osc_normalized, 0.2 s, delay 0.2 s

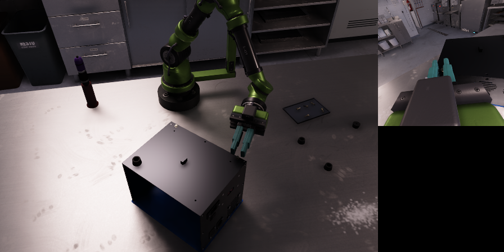R 498 112 968, 85 -49 -21, -50 -87 -1, 15. Camera 1039 -63 1587, -72 7 -69, 13 99 -4

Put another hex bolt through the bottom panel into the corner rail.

[0.000, 0.000, 0.054, 0.000, 0.000, 0.000, 0.67]
